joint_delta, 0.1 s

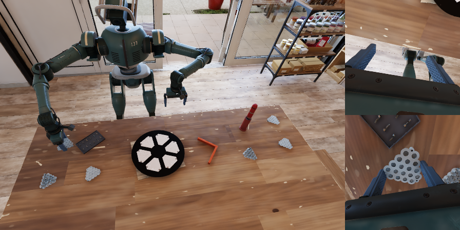R joints 88 46 -103 64 -85 76 -86, 564 -373 77, 0 0 -100, 97 22 0, 74. L joints 84 65 -85 117 -92 91 -128, 401 280 151, 0 -1 -100, 1 -100 1, 110. Torso joints 353. Base. Camera 1207 107 983, -65 13 -75, 15 99 4

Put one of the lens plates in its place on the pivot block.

R498473503527494497579495 L505500492499501496500500 T501 B500500500
